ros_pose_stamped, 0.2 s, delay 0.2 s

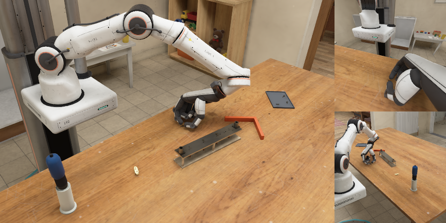R 447 315 3, 5 -52 -85, -100 -3 -3, 0, tips 24 52 155, 25 83 157, 9 61 105, -14 57 94, -31 55 85. Base. Camera 1120 -405 717, -61 57 -55, 68 74 1
pose: {position: {x: 0.4471, y: 0.3150, z: 0.0033}, orientation: {x: 0.688, y: -0.673, z: 0.206, w: 0.176}}
gripper: {position: 0.0000}
thumb: {thumb_x: 0.0242, thumb_y: 0.0517, thumb_z: 0.1548}
index: {index_x: 0.0255, index_y: 0.0827, index_z: 0.1567}
middle: {middle_x: 0.0089, middle_y: 0.0614, middle_z: 0.1049}
ring: {ring_x: -0.0143, ring_y: 0.0568, ring_z: 0.0937}
little: {little_x: -0.0305, little_y: 0.0550, little_z: 0.0845}
base: {forward: 0.0000, left: 0.0000, turn_left: 0.000}

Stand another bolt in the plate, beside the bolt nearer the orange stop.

pose: {position: {x: 0.4473, y: 0.3160, z: -0.0016}, orientation: {x: 0.688, y: -0.673, z: 0.205, w: 0.176}}
gripper: {position: 0.0006}
thumb: {thumb_x: 0.0240, thumb_y: 0.0518, thumb_z: 0.1548}
index: {index_x: 0.0255, index_y: 0.0817, index_z: 0.1562}
middle: {middle_x: 0.0085, middle_y: 0.0616, middle_z: 0.1045}
ring: {ring_x: -0.0144, ring_y: 0.0567, ring_z: 0.0937}
little: {little_x: -0.0303, little_y: 0.0552, little_z: 0.0842}
base: {forward: 0.0000, left: -0.0003, turn_left: 0.000}
